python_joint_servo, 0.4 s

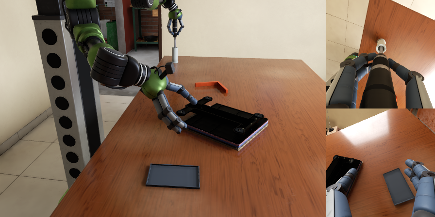R joints 55 -9 95 66 -95 30, 441 -417 192, 75 -3 -66, -17 -97 -15, 109, tips 0 -64 145, 12 63 146, -12 63 147. L joints 81 23 72 36 -80 112, 226 754 200, -1 -2 -100, 97 26 -2, 19, tips 0 20 145, 12 -17 146, -12 -14 145. Torso joints 783. Base. Camera 513 -1068 511, -18 89 -42, 98 20 -2
right.servo_j([0.964, -0.158, 1.663, 1.145, -1.651, 0.528])
right.gripper.move(0.109)
right.move_thumb(0.000, -0.064, 0.145)
right.move_index(0.012, 0.063, 0.146)
right.move_middle(-0.012, 0.063, 0.147)
left.servo_j([1.420, 0.400, 1.255, 0.633, -1.392, 1.961])
left.gripper.move(0.019)
left.move_thumb(0.000, 0.020, 0.145)
left.move_index(0.012, -0.017, 0.146)
left.move_middle(-0.012, -0.014, 0.145)
torso.move(0.783)
base.move(0.000, 0.000, 0.000)

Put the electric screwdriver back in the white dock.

right.servo_j([0.964, -0.158, 1.662, 1.145, -1.651, 0.528])
right.move_middle(-0.012, 0.063, 0.146)
left.servo_j([1.419, 0.415, 1.086, 0.656, -1.265, 1.865])
left.gripper.move(0.004)
left.move_thumb(0.000, -0.011, 0.129)
left.move_index(0.012, 0.010, 0.133)
left.move_middle(-0.012, 0.007, 0.134)
